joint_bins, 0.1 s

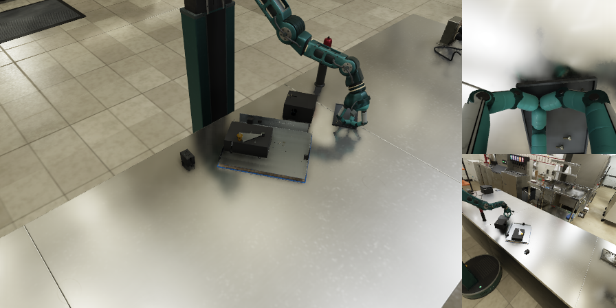R joints -14 39 42 -17 -44 -152, 628 116 1, 0 1 -100, -100 9 0, 4, tips 0 -10 135, 9 5 135, -9 5 135. Torso joints 679. Base. Camera 1154 -1002 932, -54 48 -69, 67 74 0

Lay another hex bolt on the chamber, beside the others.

127 127 130 128 127 128 2 128 128 128 128 128 128 128 128 128 128 128 128 128
